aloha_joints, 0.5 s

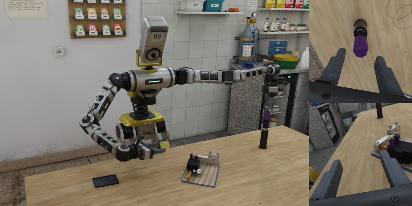R joints 38 44 -49 74 141 -78 82, 437 -132 121, -15 98 -13, 99 15 -1, 60. L joints 88 59 -61 49 -109 110 -135, 480 551 265, 0 0 -100, 85 -52 0, 46. Torso joints 385. Base. Camera 1633 -761 779, -85 43 -30, 45 90 1
[1.541, 1.031, -1.073, 0.853, -1.903, 1.911, -2.356, 0.42, 0.658, 0.762, -0.860, 1.294, 2.458, -1.357, 1.432, 0.55, 0.385, 0.000, 0.000, 0.000]

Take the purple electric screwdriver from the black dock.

[1.526, 1.037, -1.074, 0.864, -1.899, 1.899, -2.350, 0.42, 0.660, 0.760, -0.861, 1.292, 2.457, -1.359, 1.433, 0.55, 0.385, 0.000, 0.000, 0.000]
